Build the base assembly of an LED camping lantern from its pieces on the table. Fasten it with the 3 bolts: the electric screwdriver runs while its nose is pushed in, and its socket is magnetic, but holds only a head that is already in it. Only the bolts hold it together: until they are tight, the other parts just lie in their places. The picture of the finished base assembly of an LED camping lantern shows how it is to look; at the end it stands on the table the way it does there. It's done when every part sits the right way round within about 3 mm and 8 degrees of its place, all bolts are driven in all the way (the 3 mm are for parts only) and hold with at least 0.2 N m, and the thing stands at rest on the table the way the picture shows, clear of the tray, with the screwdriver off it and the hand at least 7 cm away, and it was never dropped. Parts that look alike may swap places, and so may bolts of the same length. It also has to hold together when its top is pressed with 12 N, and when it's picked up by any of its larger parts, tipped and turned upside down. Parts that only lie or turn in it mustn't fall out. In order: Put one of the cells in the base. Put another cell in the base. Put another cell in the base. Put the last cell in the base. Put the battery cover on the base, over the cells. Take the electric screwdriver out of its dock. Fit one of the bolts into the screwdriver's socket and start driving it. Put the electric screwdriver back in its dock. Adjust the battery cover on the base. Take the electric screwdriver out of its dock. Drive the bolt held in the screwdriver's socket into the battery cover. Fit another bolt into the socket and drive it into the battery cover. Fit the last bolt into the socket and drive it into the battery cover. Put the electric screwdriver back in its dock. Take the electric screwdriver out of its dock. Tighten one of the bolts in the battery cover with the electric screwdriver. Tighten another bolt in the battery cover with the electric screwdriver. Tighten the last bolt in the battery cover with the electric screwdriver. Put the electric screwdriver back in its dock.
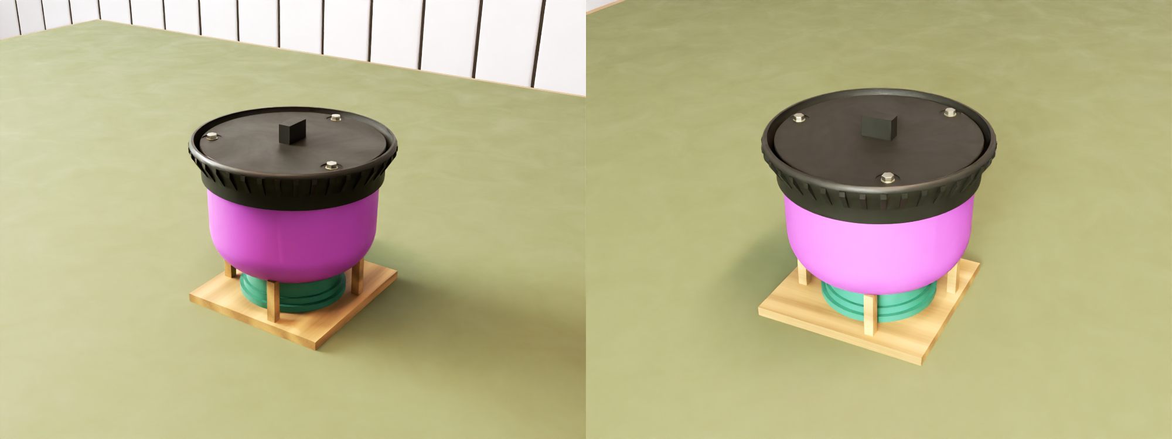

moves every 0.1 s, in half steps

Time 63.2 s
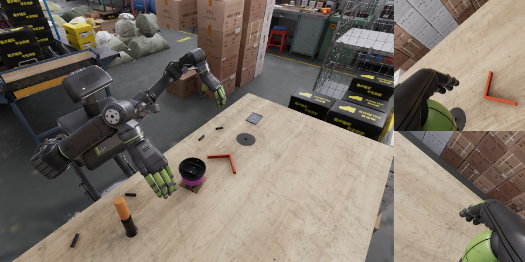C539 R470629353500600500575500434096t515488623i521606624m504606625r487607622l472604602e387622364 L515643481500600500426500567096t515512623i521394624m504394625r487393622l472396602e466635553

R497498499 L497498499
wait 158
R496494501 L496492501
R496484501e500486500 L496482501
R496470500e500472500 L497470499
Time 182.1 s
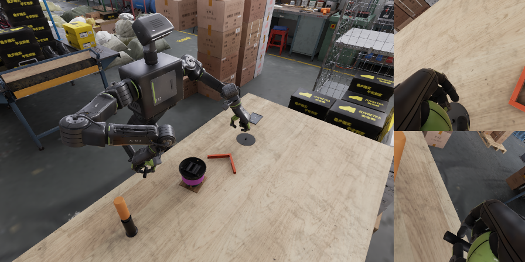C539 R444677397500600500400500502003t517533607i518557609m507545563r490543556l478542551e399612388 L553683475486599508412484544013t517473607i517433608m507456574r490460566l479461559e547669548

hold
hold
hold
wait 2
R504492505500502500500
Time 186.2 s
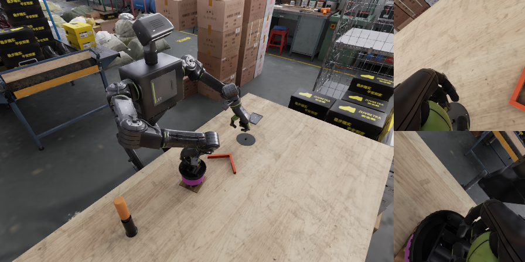C539 R491691420507600506413503549003t517533607i519557609m507545563r490543556l478542551e443620394 L553683475486599508412484544013t517473607i517433608m507456574r490460566l479461559e547669548

R497508499498500501500
R497504499
R497500499496500501500
R497500499493500503500
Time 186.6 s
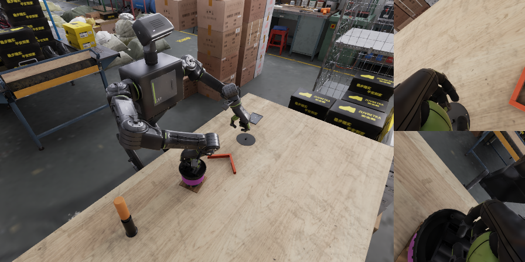C539 R491693419506600505413503549003t517533607i519557609m507545563r490543556l478542551e443620394 L553683475486599508412484544013t517473607i517433608m507456574r490460566l479461559e547669548

R498500501486500507500
R499502503481500511500
R501504502479500512500
R501504502484500508500e527490515
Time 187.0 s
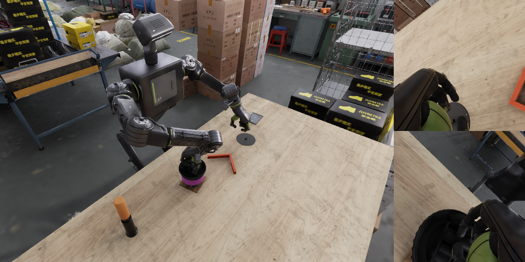C539 R491694419499600492413503549003t517533607i519557609m507545563r490543556l478542551e448620397 L553683475486599508411484544013t517473607i517433608m507456574r490460566l479461559e547669548

R498502501491500504500
hold
R496504500
R496504500
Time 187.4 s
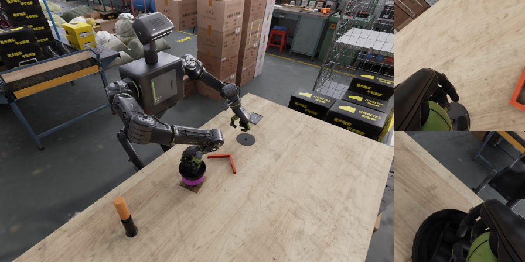C539 R491694419497599488413503549003t517533607i519557608m507545563r490543556l478542551e450618398 L553683475486599508412484544013t517473607i517433608m507456574r490460566l479461559e547669549

R498498501
Ri501493496
R497498499
hold
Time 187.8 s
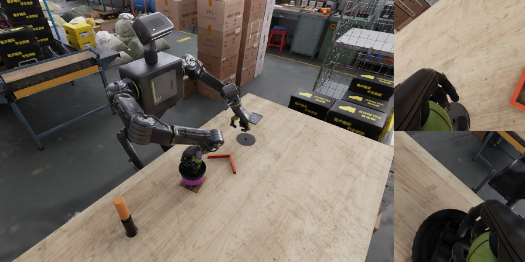C539 R491694419497599488413503549003t517533607i519557608m507545563r490543556l478542551e450619398 L553683475486599508412484544013t517473607i517433608m507456574r490460566l479461559e547669549

hold
hold
hold
Rt500504498i500495498
Rt500501500i500499500
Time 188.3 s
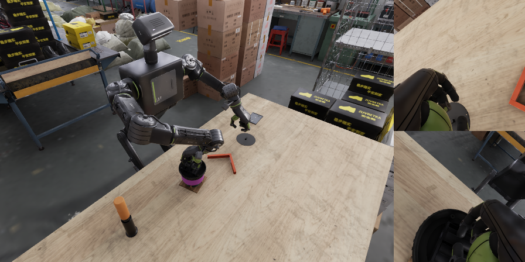C539 R491694419497599488413503549003t517533607i519557608m507545563r490543556l478542551e450618398 L553683475486599508412484544013t517473607i517433608m507456574r490460566l479461559e547669549

Rt500498500i500502500
Rt500497501
Rt500498500i500502500
Rt501501500i500503500m500500502r500499501l500499501
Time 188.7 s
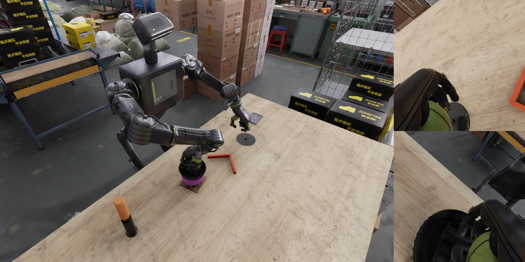C539 R490694419497599488413503549006t517531607i519559608m507545563r490543556l478542551e450618398 L553683475486599508412484544013t517473607i517433608m507456574r490460566l479461559e547669549

Rt500499499i499505500
Ri499505500
Ri500503500r500500501
Ri500501500m500499504r500499502l501499504
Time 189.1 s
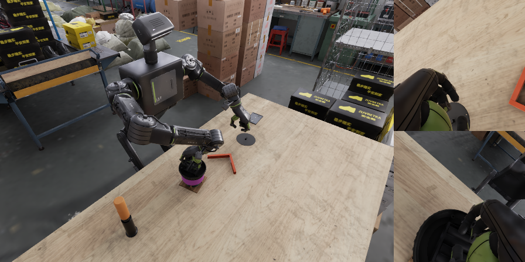C539 R490694419497599488413503549009t517530606i519564608m507545565r490541557l478541552e450618398 L553683475486599508412484544013t517473607i517433608m507456574r490460566l479461559e547669549

R498494501m500499505
R498484501m500499505r500500502
R501472502t500498500i499502500m500500504r500500502l500500502
R507464502m500500503l500499502
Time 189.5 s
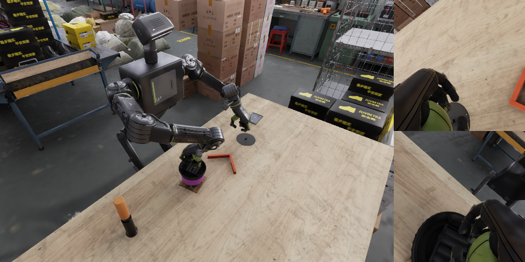C539 R491691419497599488413503549010t517529606i518565608m507544571r490541560l479540556e450617398 L553683475486599508412484544013t517473607i517433608m507456574r490460566l479461559e547669549

R511462500t500497500i499503500m499500503r500500502l500499503
R513462501r500500502l500500502
R512470504m500500502
R505482502r500500502l501500501
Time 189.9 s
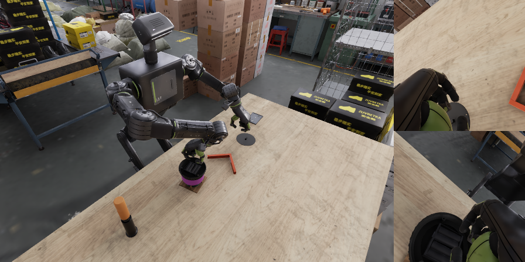C539 R494684419497599488413503549014t517527606i517567608m506544574r490541562l478539558e451614399 L553683475486599508412484544013t517473607i517433608m507456574r490460566l479461559e547669549

hold
Rr500500502
Rr500500502
hold
Rr500500502
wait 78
L499496503
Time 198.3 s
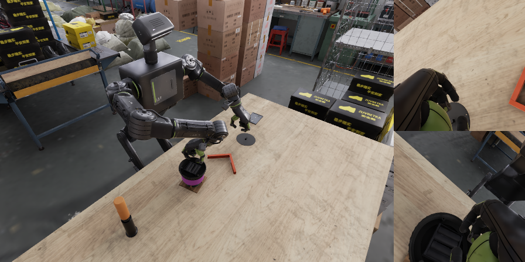C539 R494684419497599488413503549014t517527606i517567608m507544574r491541566l479539559e451614399 L553683475486599508412484544013t517473607i517433608m507456574r490460566l479461559e547669549

L505490513499506498500e510484520
L514484525499512496500e519466546
L523494545496518495500e521452584
L531512561495524493500t500501500i500499500
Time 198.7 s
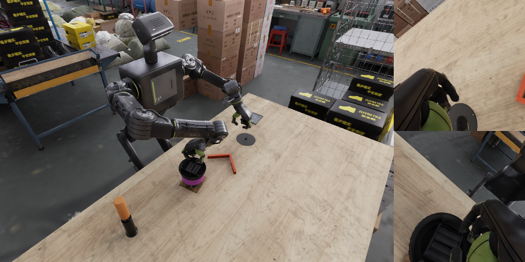C539 R494684419497599488413503549014t517527606i517567608m507544574r491541566l479539559e451614399 L557682480489599508415486551013t517473607i517433608m507456574r490460566l479461559e550662559

L537532570493528494500e485464625
L539544569493530494500
L541548568493530492500
L540550562493528492500
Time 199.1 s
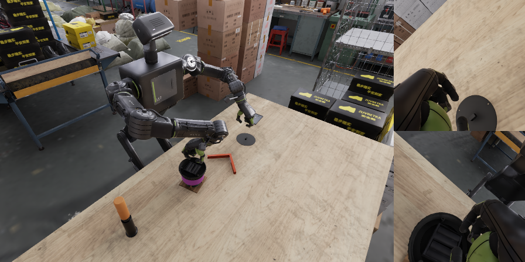C539 R494683419497599488413503549014t517527606i517567608m507544574r491541566l479539559e451614399 L564689494494600506426492567015t517474607i517432608m507456574r490460566l479461559e545654585

L540548555492528495500
L535546549492526496500
L524536536494518496500
L515528524496512495500
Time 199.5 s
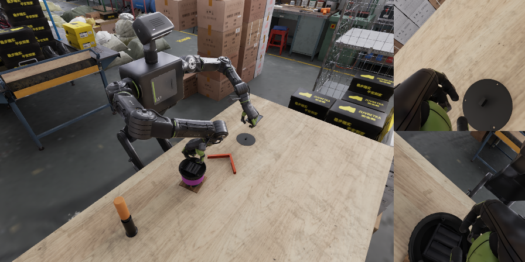C539 R494684419497599488413503549014t517527606i517567608m507544574r491541566l479539559e451614399 L574701506499600501441499581015t517474607i517432608m507456574r490460566l479461559e541643598

L507514512497506497500
hold
L497498499500500500500
hold
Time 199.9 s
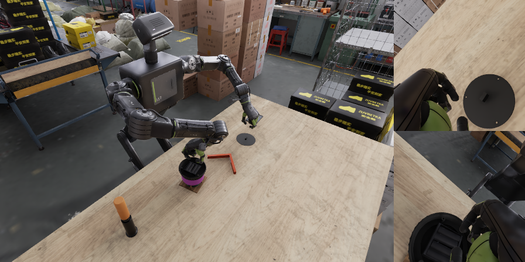C539 R494684419497599488413503549014t517527606i517567608m507544574r491541566l479539559e451614399 L575703507500600499443501582015t517474607i517432608m507456574r490460566l479461559e540642600

hold
hold
L496496501
hold
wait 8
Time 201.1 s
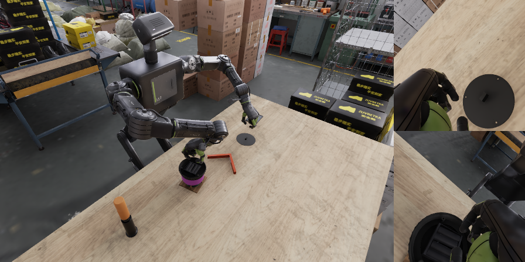C539 R494684419497599488413503549014t517527606i517567608m507544574r491541566l479539559e451614399 L575703507500600499443501582015t517474607i517432608m507456574r490460566l479461559e540642600

L497500497500508500500
L497506493500522500500
L496510489500532500500
L493510488500536500500
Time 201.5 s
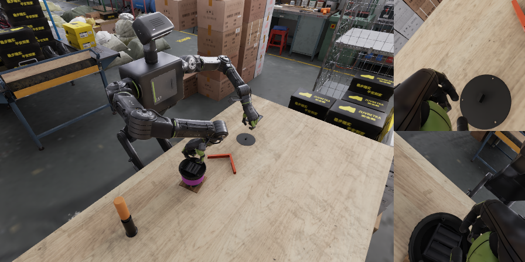C539 R494684419497599488413503549014t517527606i517567608m507544574r491541566l479539559e451614399 L574705506500600500456500590015t517474607i517432608m507456574r490460566l479461559e541643599

L493510488500538500500
L494510489500538500500
L496510489500538500500
L495512487500538500500
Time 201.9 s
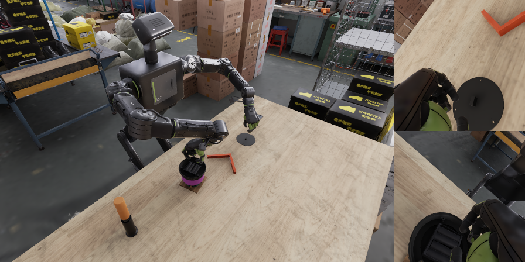C539 R494684419497599488413503549014t517527606i517567608m507544574r491541566l479539559e451614399 L574707503500600500482500598015t517474607i517432608m507456574r490460566l479461559e542647595

L495512487500538500500
L495512487500538500500
L496510484499538498500
L497510486499538498500
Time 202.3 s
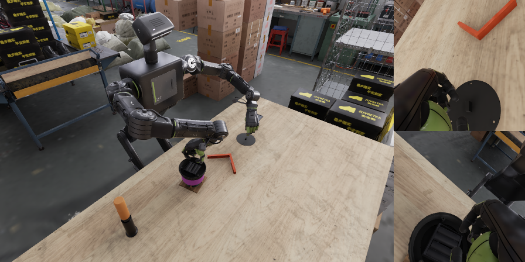C539 R494684419497599488413503549014t517527606i517567608m507544574r491541566l479539559e451614399 L573711500500600500511501599015t517474607i517432608m507456574r490460566l479461559e544653589

L496508489500538500500
L496510489500538500500
L495512487500538500500
L496512489502538499500
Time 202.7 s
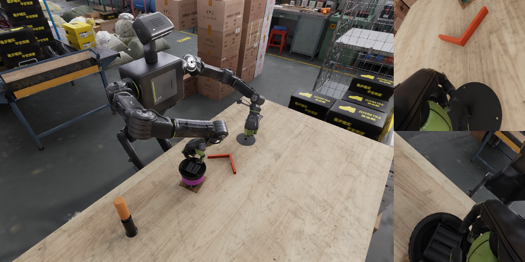C539 R494684419497599488413503549014t517527606i517567608m507544574r491541566l479539559e451614399 L573713497499600499539501592015t517474607i517432608m507456574r490460566l479461559e546658581

L496514491502528499500
L498518494
R496498501 L497522499
L496522501
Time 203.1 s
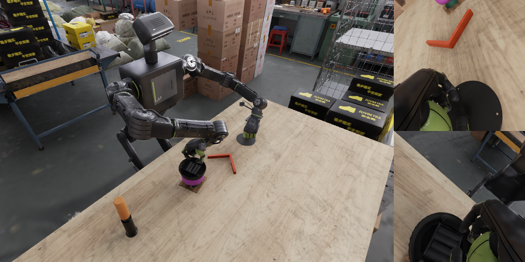C539 R494684419497599488413503549014t517527606i517567608m507544574r491541566l479539559e451614399 L573717496499600500550500587015t517474607i517432608m507456574r490460566l479461559e546661576

L498516501
hold
hold
Lt500495500i500505500
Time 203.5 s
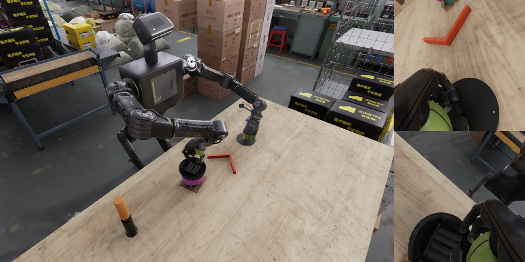C539 R494683419497599488413503549014t517527606i517567608m507544574r491541566l479539559e451614399 L573720496500600500550500587015t517474607i517432608m507456574r490460566l479461559e546662576

hold
Li500505500
Li501505500
Lt500499500i500505500
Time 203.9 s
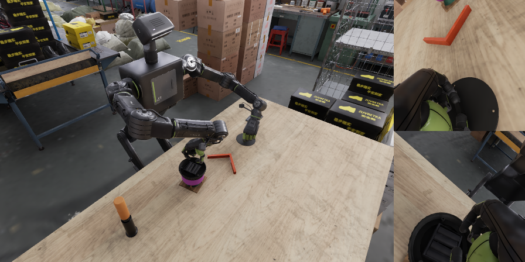C539 R494684419497599488413503549014t517527606i517567608m507544574r491541566l479539559e451614399 L573720496500600500550500587007t517469607i518438608m507456574r490460566l479461559e546662576

Lt500498500i500503500
Lt500500499i500501499r500500499
Lt501499498i501502498m500500497r500500497l500500498
Lt501498498i501504498
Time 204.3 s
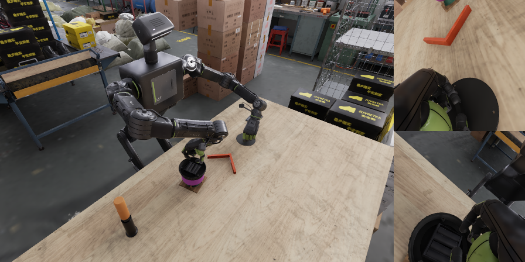C539 R494684419497599488413503549014t517527606i517567608m507544574r491541566l479539559e451614399 L573720496500600500550500587007t517470606i518439608m507456573r490460565l479461559e546662576

Lt501497499m500500497r500500497l501500497
Lm500500497r500500497
Lm500500497l500499498
Lm500500497r500499498l500499498
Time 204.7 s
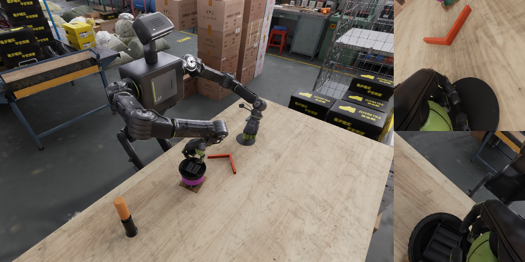C539 R494684419497599488413503549014t517527606i517567608m507544574r491541566l479539559e451614399 L573720496500600500550500587006t518469607i518440608m507456569r490460562l479461556e546662576

Lt499498499
Lr500499499
Lr500499499
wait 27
R498496501 L497496499
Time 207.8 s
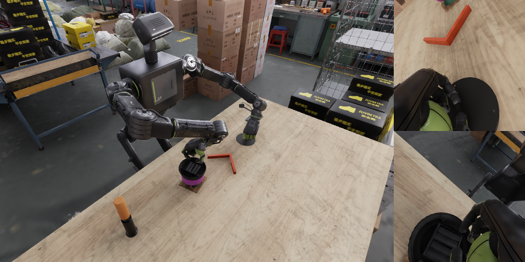C539 R494684419497599488413503549014t517527606i517567608m507544574r491541566l479539559e451614399 L573720496500600500550500587005t518468607i518440608m507456567r490459560l479460554e546662576

R497484499 L496478500
R496466500e499478503 L496452500
R496446500 L500426500t500499499
R496432501 L500408500
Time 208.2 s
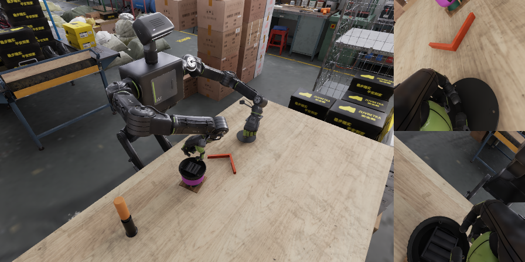C539 R494677419497599488413503549014t517527606i517567608m507544574r491541566l479539559e450610399 L573711496500600500550500587005t517468607i518439608m507456567r490459560l479460554e547658577

R496420501e494460507 L497398499e515460507
R496414501e496446512 L496396501
R499416503e498440518 L497394503
R499426503 L496398501
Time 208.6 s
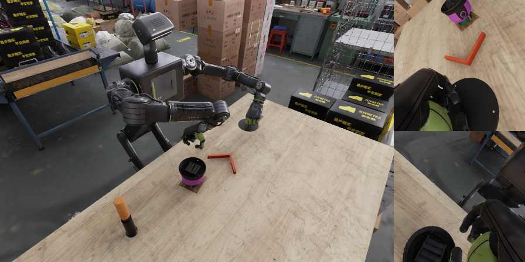C539 R494659420497599488413503549014t517527606i517567608m507544574r491541566l479539559e448599401 L573689496500600500550500587005t518468606i518440608m507456567r490459560l479460554e550650579

R498442501 L498418501
R497460497e501480508 L497446499
R497480497 L497472499
hold
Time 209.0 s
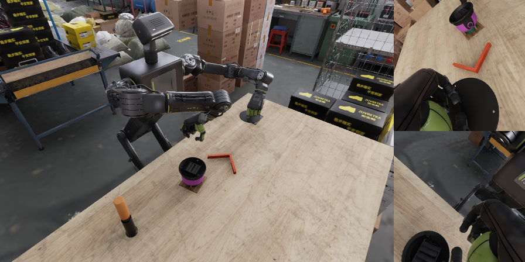C539 R494651419497599488413503549014t517527606i517567608m507544574r491541566l479539559e447594403 L573677496500600500550500587005t518468606i518440608m507456567r490459560l479460554e552646578

hold
L497498499
hold
B500499500
B499494500
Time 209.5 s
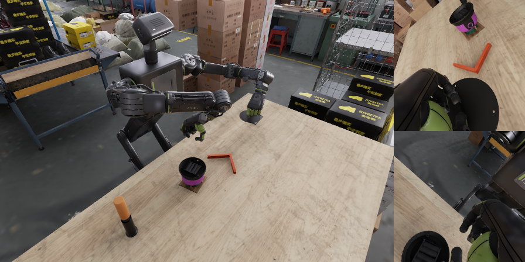C539 R494651420497599488413503549014t517527606i517567608m507544574r491541566l479539559e447594402 L573677496499600500550500587005t518468606i518440608m507456567r490459560l479460554e552646578

B498486500
B497477500
R492498495 B495468500
B494460501
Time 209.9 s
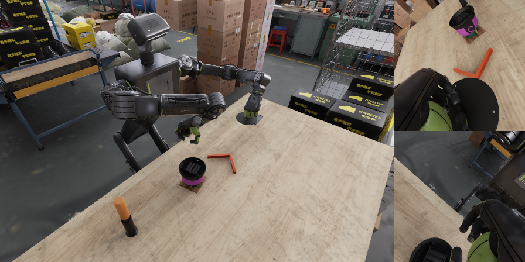C539 R487651414497599488413503549014t517527606i517567608m507544574r491541566l479539559e440594396 L566677490499600500550500587005t518468606i518440608m507456567r490459560l479460554e545646572

B493452501
B493447501
B492441500
B491437500
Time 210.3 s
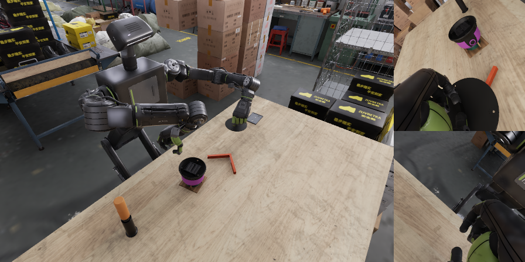C539 R470650399497599488413503549014t517527606i517567608m507544574r491541566l479539559e423594381 L548677476499600500550500587005t518468606i518440608m507456567r490459560l479460554e528646557

B490434501
B490432501
B490431501
B490431500
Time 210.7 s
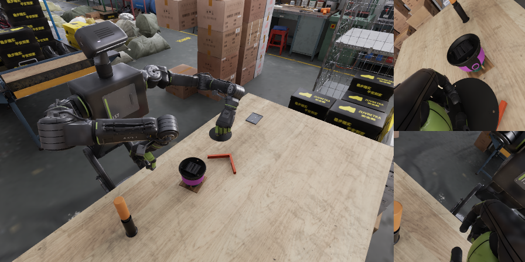C539 R447650379497599488413503548014t517527606i517567608m507544574r491541566l479539559e401594362 L526677457500600500549500587005t518468606i518440608m507456567r490459560l479460554e505646538

B490433500
B491436501
B491439501
B492444501
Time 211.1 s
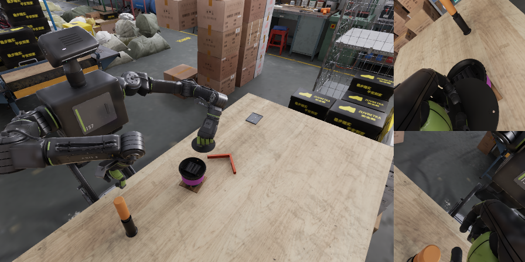C539 R426651361497599488412503548014t517527606i517567608m507544574r491541566l479539559e380594344 L504677438500600500549500587005t518468606i518440608m507456567r490459560l479460554e483646520

B493450500
B494457500
Li500504498 B495464500
B496472501
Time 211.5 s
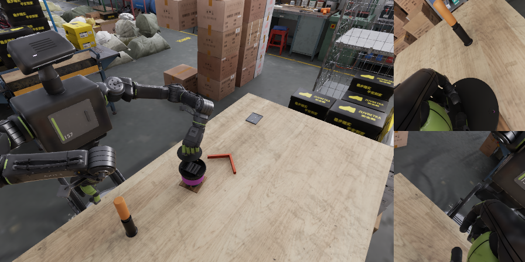C539 R412651349497599488412503548014t517527606i517567608m507544574r491541566l479539559e365594331 L490677426500600500549500587005t518468606i518440608m507456567r490459560l479460554e468646507

B497481501
B499490500
hold
hold
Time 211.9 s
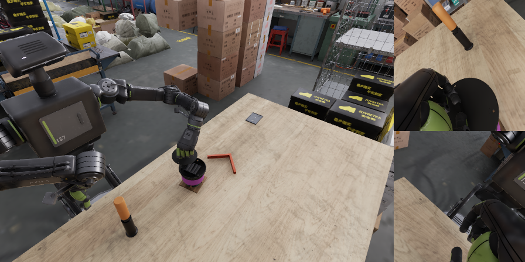C539 R407651344497599488412503548014t517527606i517567608m507544574r491541566l479539559e361594327 L485677421500600500549500587005t518468606i518440608m507456567r490459560l479460554e464646503

hold
hold
hold
hold
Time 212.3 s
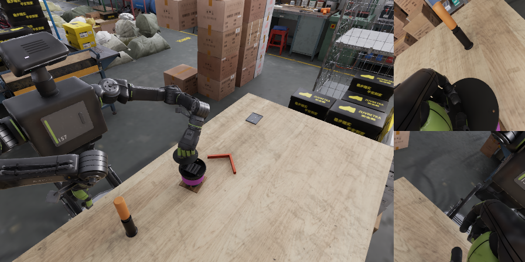C539 R408650345497599488412503548014t517527606i517567608m507544574r491541566l479539559e361594327 L486677422499600500549500587005t518468606i518440608m507456567r490459560l479460554e464646503

hold
hold
hold
hold
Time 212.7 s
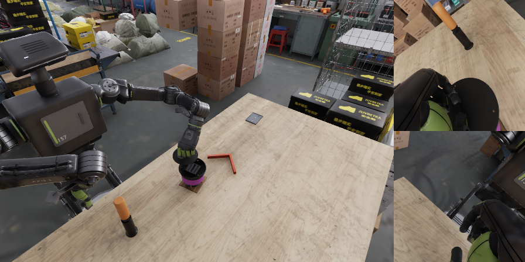C539 R408650345497599488412503548014t517527606i517567608m507544574r491541566l479539559e361594327 L486677422500600500549500587005t518468606i518440608m507456567r490459560l479460554e464646503

hold
hold
L497496499500492500500
L497492499500478500500
L498490501500470500500
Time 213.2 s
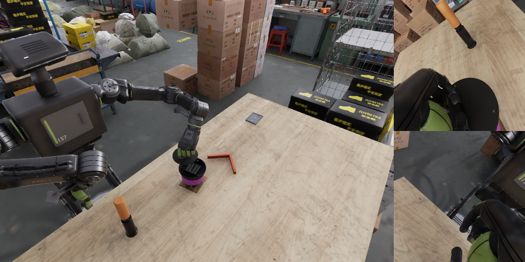C539 R408651344497599488412503548014t517527606i517567608m507544574r491541566l479539559e361594327 L485676422499600500542500591005t518468606i518440608m507456567r490459560l479460554e464646505

L499490503499466498500
L500490500499464498500
L501492497500462500500
L502494495500462500500
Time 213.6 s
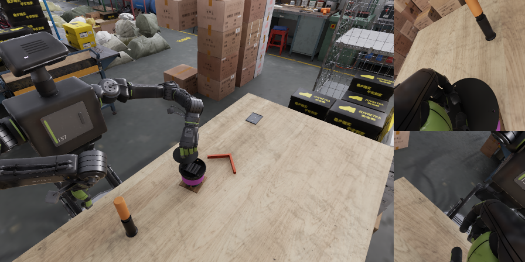C539 R407650345497599488412503548014t517527606i517567608m507544574r491541566l479539559e361594327 L486675422499600500517500599005t518468606i518440608m507456567r490459560l479460554e462644510

L502498495500464500500
L500502496500464500500
L501504497499464498500
L501504497499464498500
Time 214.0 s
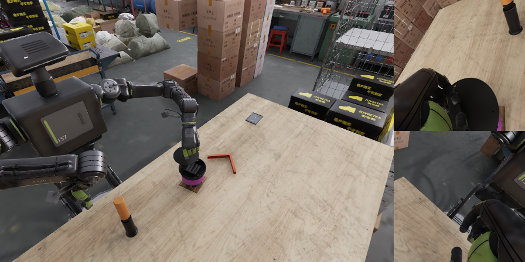C539 R407651345497599488412503548014t517527606i517567608m507544574r491541566l479539559e361594327 L487676421499600500489500599005t518468606i518440608m507456567r490459560l479460554e460642513

L500504496500462500500
L499502496500462500500
L499502498500464500500
L501502497499464498500
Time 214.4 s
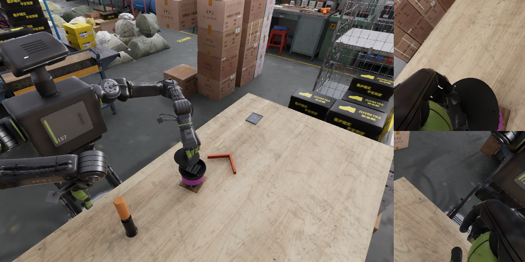C539 R407650345497599488412503548014t517527606i517567608m507544574r491541566l479539559e361594327 L488677420499600500463500593005t518468606i518440608m507456567r490459560l479460554e460642515

L501504497499464498500
L499504496500462500500
L499504498500462500500
L499504498500464500500
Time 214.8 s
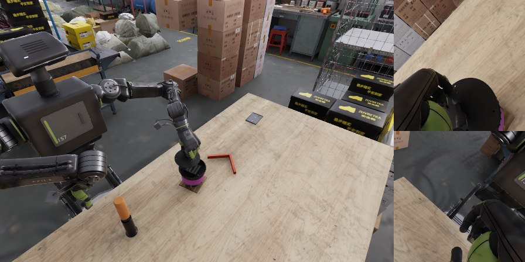C539 R407650345497599488412503548014t517527606i517567608m507544574r491541566l479539559e361594327 L488678420500600499438500579005t518468606i518440608m507456567r490459560l479460554e460644513

L499504498500464500500
L499504498502462499500
L499504498502462499500
L499504496500464500500
